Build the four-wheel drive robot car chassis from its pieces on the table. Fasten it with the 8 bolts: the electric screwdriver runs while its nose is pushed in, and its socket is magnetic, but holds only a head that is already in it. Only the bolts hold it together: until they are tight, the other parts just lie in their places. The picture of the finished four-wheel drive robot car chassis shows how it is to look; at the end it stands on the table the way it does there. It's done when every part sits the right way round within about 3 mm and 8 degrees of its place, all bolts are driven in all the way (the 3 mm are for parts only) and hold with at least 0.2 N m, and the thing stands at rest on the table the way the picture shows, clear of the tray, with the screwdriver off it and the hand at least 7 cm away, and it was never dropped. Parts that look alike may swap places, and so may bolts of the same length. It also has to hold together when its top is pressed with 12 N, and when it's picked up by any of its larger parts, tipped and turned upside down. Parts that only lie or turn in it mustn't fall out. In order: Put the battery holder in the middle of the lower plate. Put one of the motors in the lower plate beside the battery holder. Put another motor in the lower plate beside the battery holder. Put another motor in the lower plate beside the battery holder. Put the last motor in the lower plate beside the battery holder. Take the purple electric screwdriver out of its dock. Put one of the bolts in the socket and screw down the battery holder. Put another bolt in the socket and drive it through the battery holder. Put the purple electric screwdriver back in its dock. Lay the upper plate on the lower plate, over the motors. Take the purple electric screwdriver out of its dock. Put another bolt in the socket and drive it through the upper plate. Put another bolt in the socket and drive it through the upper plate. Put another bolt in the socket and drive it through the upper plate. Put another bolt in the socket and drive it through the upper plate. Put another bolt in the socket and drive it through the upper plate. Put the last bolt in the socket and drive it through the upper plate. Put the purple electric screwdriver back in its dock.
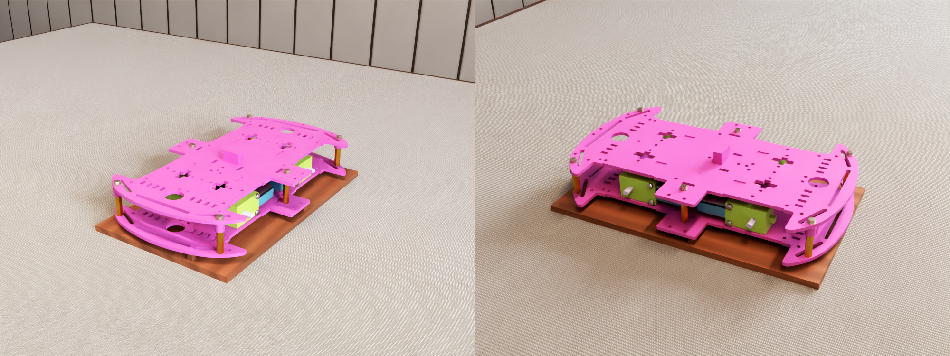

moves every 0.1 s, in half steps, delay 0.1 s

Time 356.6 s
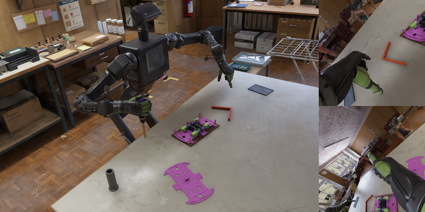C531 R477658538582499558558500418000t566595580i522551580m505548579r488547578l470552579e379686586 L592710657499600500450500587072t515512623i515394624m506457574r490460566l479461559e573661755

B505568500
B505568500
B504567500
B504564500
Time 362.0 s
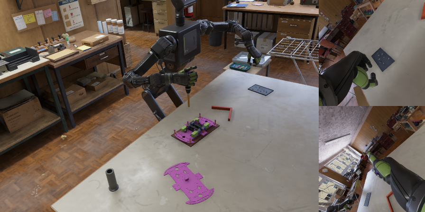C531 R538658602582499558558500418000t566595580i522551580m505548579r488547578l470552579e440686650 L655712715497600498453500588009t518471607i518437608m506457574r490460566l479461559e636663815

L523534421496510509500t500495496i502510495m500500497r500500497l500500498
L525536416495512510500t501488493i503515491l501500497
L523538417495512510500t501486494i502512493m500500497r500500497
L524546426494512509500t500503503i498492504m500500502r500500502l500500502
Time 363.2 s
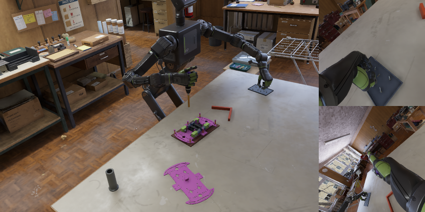C531 R538659602582499558558501418000t566595580i522551580m505548579r488547578l470552579e440685650 L663743686480598494470500595005t518467607i518439608m507457574r490460566l479461560e640683782

hold
L499498503
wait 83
L500498504500498500500
L501498509500492500500
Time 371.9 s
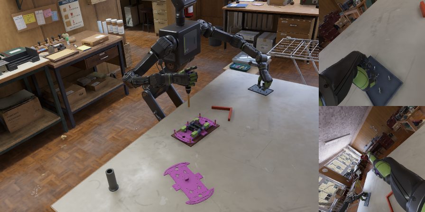C531 R538659601582499558558501418000t566595580i522551580m505548579r488547578l470552579e440685650 L663744685480598493470500595005t518467607i518439608m507457574r490460566l479461560e640684781

L501498516500482500500
L502500525500470500500
L501502535500460500500
L502502544500452500500
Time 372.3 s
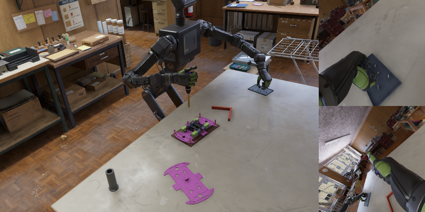C531 R538659601582499558558501418000t566595580i522551580m505548579r488547578l470552579e440685650 L663744688481598491457500590005t518467607i518439608m507457574r490460566l479461560e639684786

L504500543498452501500
L504500536498458501500
L503500527500468500500
L502498515500480500500
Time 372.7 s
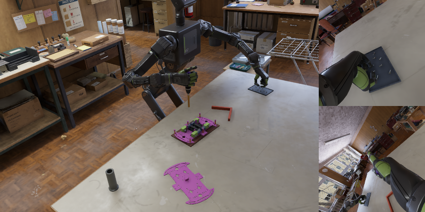C531 R538658602582499558558501418000t566595580i522551580m505548579r488547578l470552579e440685650 L664745697485598485429500571005t518467607i518439608m507457574r490460566l479461560e637685795

L503498508500488500500
L502498506
hold
hold
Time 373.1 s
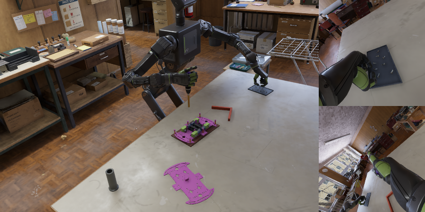C531 R538659601582499558558501418000t566595580i522551580m505548579r488547578l470552579e440685650 L665745698487598483422500563005t518467607i518439608m507457574r490460566l479461560e636686797

hold
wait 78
L496498498
L492498491500496500500
L483498480500492500500
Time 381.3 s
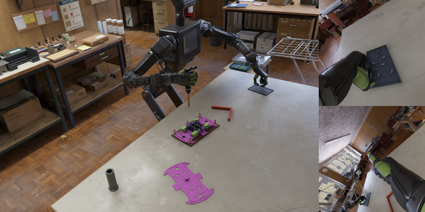C531 R538658602582499558558501418000t566595580i522551580m505548579r488547578l470552579e440685650 L664745698487598484422500563005t518467607i518439608m507457574r490460566l479461560e636686796

L475498468500490500500
L474496467500490500500
L481496474500490500500
L489498486
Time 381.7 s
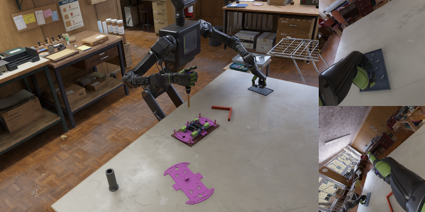C531 R538659601582499558558501418000t566595580i522551580m505548579r488547578l470552579e440685650 L659745691488598483418500557005t518467607i518439608m507457574r490460566l479461560e635689791

L495498496
hold
hold
hold
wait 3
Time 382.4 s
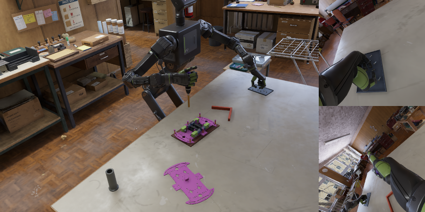C531 R538659601582499558558501418000t566595580i522551580m505548579r488547578l470552579e440685650 L658745690488598483417500555005t518467607i518439608m507457574r490460566l479461560e635691789

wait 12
L501502502
L506510501
L507518500499498498500
L506518501
L501516502
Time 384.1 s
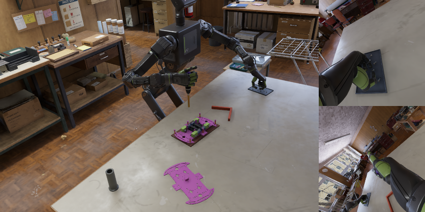C531 R538659601582499558558501418000t566595580i522551580m505548579r488547578l470552579e440685650 L659747690489598482417500555005t518467607i518439608m507457574r490460566l479461560e635692788

L499516503
L499518503
L500514504
L500512504
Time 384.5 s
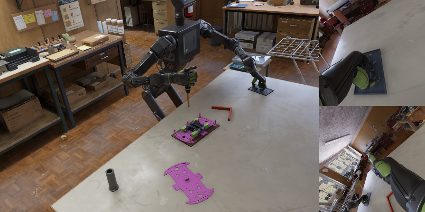C531 R538658602582499558558500418000t566595580i522551580m505548579r488547578l470552579e440685650 L659748689490598481416502555004t518467605i518439607m507457574r490460566l479461560e634693788

hold
L499510503t500501502i500499501
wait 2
Lt499502503
hold
Lt499500503i500501502
Lt500499501i500501500
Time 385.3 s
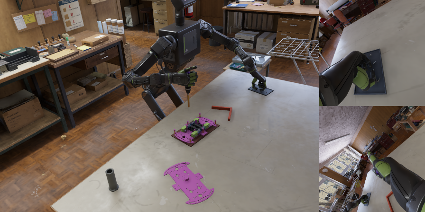C531 R538658602582499558558500418000t566595580i522551580m505548579r488547578l470552579e440685650 L659748689489598482416501555004t518466606i518439608m507457574r490460566l479461560e634692788

L500510504t500496499i500504498m500500498r500500498l500500498
L500510504t501494497i501506496m500500497r500500497
Li501505498m500500497l501500497
Lm500500497r500500497
Lt500498500m500500497r500500497l501499497
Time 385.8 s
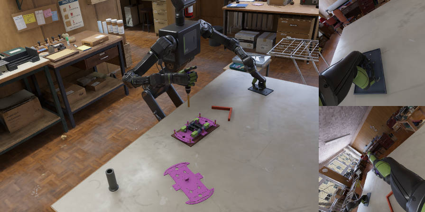C531 R538658602582499558558500418000t566595580i522551580m505548579r488547578l470552579e440685650 L659749690489598482416501555000t518461603i519445605m507457571r490460563l479461558e634693788

L499506503i500501501m500500497
Lt500498501i500502501m500500497r500500497l500500498
L498508504m500500497r500499497l500500498
Lt500497500i500502500m500500497l500500498
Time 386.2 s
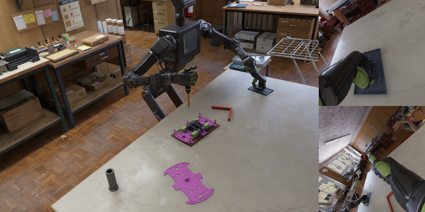C531 R538658602582499558558500418000t566595580i522551580m505548579r488547578l470552579e440685650 L660749689490598482416501555000t518460603i519446605m507457568r490460560l479460555e634693788

Li500503500m500500497r500499497l500499498
Lr500499498
L499510503m500499498l500499499
Lt500497499r500499499l500499499
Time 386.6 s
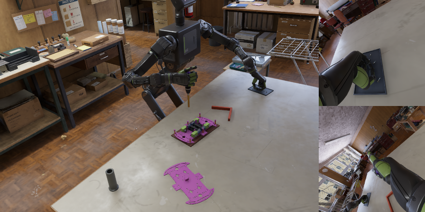C531 R538658602582499558558500418000t566595580i522551580m505548579r488547578l470552579e440685650 L660748689490598482416502555000t518460604i519446606m507457564r490459557l479460552e634693788

Lr500499499
Lt500496499l500499499
L498510504m500499500
hold
Li501503499e441582493
hold
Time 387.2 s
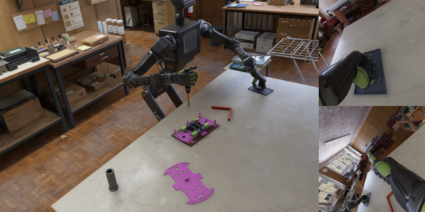C531 R538658602582499558558500418000t566595580i522551580m505548579r488547578l470552579e440685650 L660748689490598482416502555000t518460604i519446606m507455563r490457556l478458551e634693788

Li501504499
L499504506i500504499
L498494504
L498486504i500504498
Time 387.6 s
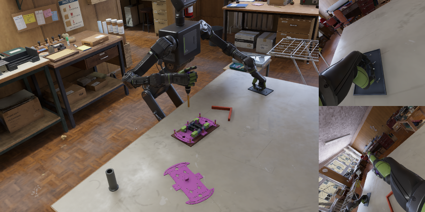C531 R538658601582498558558500418000t566595580i522551580m505548579r488547578l470552579e440686650 L660748689490598482416501555000t518459604i520446606m507455563r490457556l478458551e627703787

L499480503t501495498i501505498
L498484501
hold
hold
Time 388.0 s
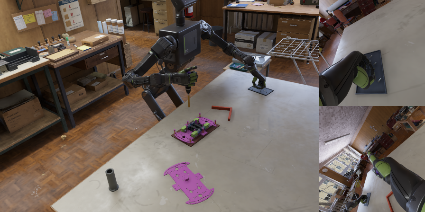C531 R538658602582499558558501418000t566595580i522551580m505548579r488547578l470552579e440686650 L659746689489598482416501555000t518459605i519446607m507455563r490457556l478458551e628702787

Lt500495497
hold
hold
hold
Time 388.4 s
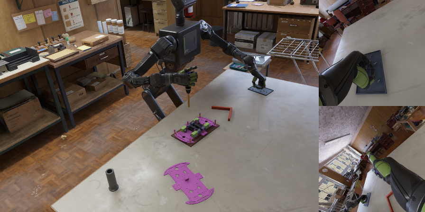C531 R538658602582499558558501418000t566595580i522551580m505548579r488547578l470552579e440686650 L659745689489598482416501555000t518459605i519447607m507455563r490457556l478458551e628702787

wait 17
Lt501495497
hold
hold
hold
hold
hold
hold
hold
hold
hold
R500496504 L499496503
R508494509501500497500 L502488503497502502500
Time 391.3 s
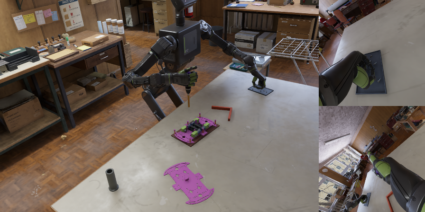C531 R538659601582499558558501418000t566595580i522551580m505548579r488547578l470552579e440686650 L659745689489598482416501555000t518459605i519447607m507455563r490457556l478458551e628702787

R517490515503500493500 L502478503495504503500
R534484523503500486500 L500462504490506506500
R549480533506500480500 L499446503485510510500
R565478542509502473500 L493430493478514514500
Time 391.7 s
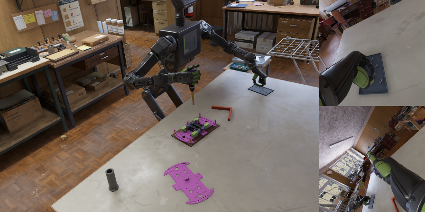C531 R542657604581492558558499418000t566595580i522551580m505548579r488547578l470552579e442688650 L659741689486597479418501557000t518459605i519447607m507455563r490457556l478458551e629700789

R579478549511502469500e555564501 L483424477472516515500
R584480553512502466500 L470444457470516517500
R586484557512500464500r500499497l500499499 L460466438471518518500
R585490555512500464500 L454480427473516517500
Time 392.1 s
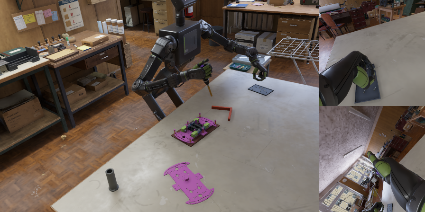C531 R561651615576466555556491418000t566595580i522551580m505548579r488547578l470552579e454701650 L653726681470587461426504567000t518459605i519447607m507455563r490457556l478458551e630697791

R584492551513502465500 L449486423474514514500
R575494547512502471500i500499497e610568542 L444490424475516513500
R563496543508502476500m500499496l501499499e598554546 L442490423475516513500
R541498531505502482500 L446492426474514514500
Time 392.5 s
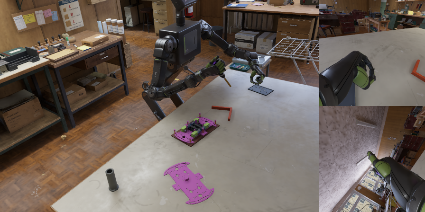C531 R578649625564443551553485416000t566595580i522550579m505548579r488546578l470551579e478718657 L642723664455574451434509574000t518459605i519447607m507455563r490457556l478458551e628702780

R525500520504500491500r500499497 L447494425475514516500
R511498510i500499496l500499499 L447494425476514515500
R502498503 L447494427477514512500
L453494437479512511500
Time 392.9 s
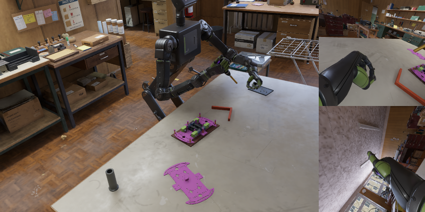C531 R583649628561437549551484416000t566595580i522550579m505547578r488546578l471551578e489723663 L631721649443560445440515579000t518459605i519447607m507455563r490457556l478458551e623707767

Rl500499499 L464494452482508509500
R498496504499500498500 L475496468488506508500
Rr500499497 L485498484493504504500
L493498493
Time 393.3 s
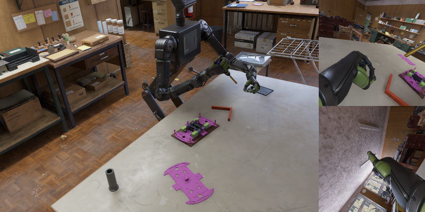C531 R583649628560437549551483416000t567595580i522550579m505547578r488546577l471550578e489723663 L622720636434548442445521581000t518459605i519447607m507455563r490457556l478458551e617709756

Rl500499499
hold
hold
hold
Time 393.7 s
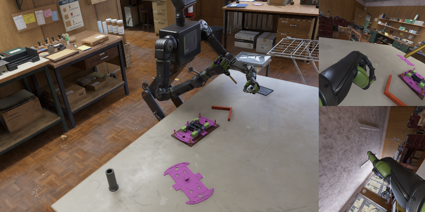C531 R583649628560437549551483416000t567595580i522550579m505547578r488545577l471549578e489723663 L621720636434547442445522581000t518459605i519447607m507455563r490457556l478458551e616709755

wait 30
R502500503
R509506504 L499498503502502503500
R518512505 L499498503504506507500
R531522508 L499498503508510509500
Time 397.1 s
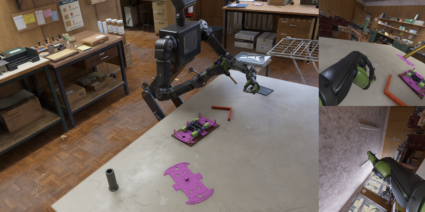C531 R584651628560437549551483416000t567595580i522550579m505547578r488545577l471549577e490724664 L621720636433547443446521581000t518459605i519447607m507455563r490457556l478458551e617709755

R541532509 L498500504510510508500
R547538510e543510527 L499500503507508507500
R545540512 L499498503504506507500
R535532511
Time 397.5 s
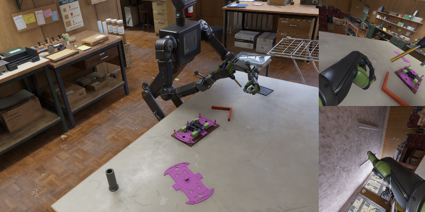C531 R592658629560437549551483416000t567595580i522550579m505547578r488545577l471549577e499726669 L621721636426546450450512586000t518459605i519447607m507455563r490457556l478458551e618707752

R524524511 L499496503
R515520509
R509514506
R503504505
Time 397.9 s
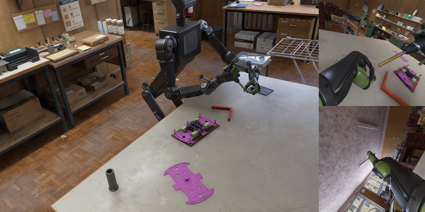C531 R598665631560437549551483416000t567595580i522550579m505547578r488545577l471549577e505727675 L621720636425545452451511586000t518459605i519447607m507455563r490457556l478458551e618706751

hold
hold
hold
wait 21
L498496501502502499500
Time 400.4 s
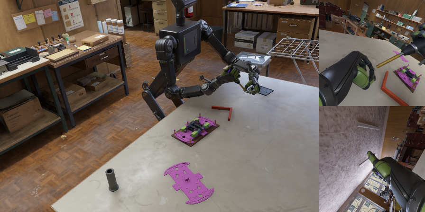C531 R599666631560437549551483416000t567595580i522550579m505547578r488545577l471549577e505727675 L621721636425545452451511586000t518459605i519447607m507455563r490457556l478458551e618706751

L496490498504504500500
L495488496504506502500
L496492498
L498494501499498498500
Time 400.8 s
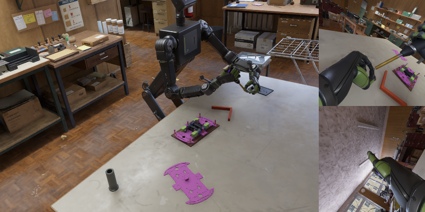C531 R599666631560437549551483416000t567595580i522550579m505547578r488545577l471549577e505727675 L620719636423546455454509588000t518459605i519447607m507455563r490457556l478458551e619705750

L497494502496494498500
L497496502494492499500
L499496503493492497500
L499498503
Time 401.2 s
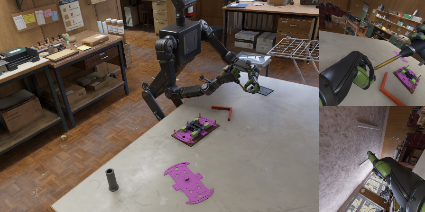C531 R599666631560437549551483416000t567595580i522550579m505547578r488545577l471549577e505727675 L620719635425546451451511586000t518459605i519447607m507455563r490457556l478458551e619706751

L498498504503504501500
L497498502508510505500
L497498499510516505500
L498500497509516504500
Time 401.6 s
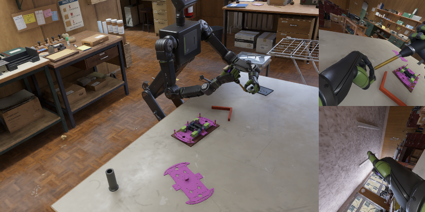C531 R599666631560437549551483416000t567595580i522550579m505547578r488545577l471549577e505727675 L620719636423546455453509588000t518459605i519447607m507455563r490457556l478458551e619705750

L498496497507510503500
hold
L501494502496494498500
L502494503492490495500
